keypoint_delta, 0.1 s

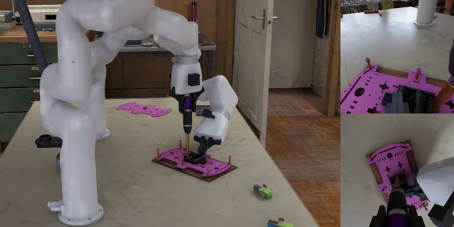R 57 499 1659, 2 100 0, 88 -1 48, 31. L 111 653 1650, -40 45 -79, -89 0 45, 0. Camera 709, 0 30 95, 100 0 0

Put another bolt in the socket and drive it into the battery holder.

R501492501507499504485501492 L500502500499500501499500501
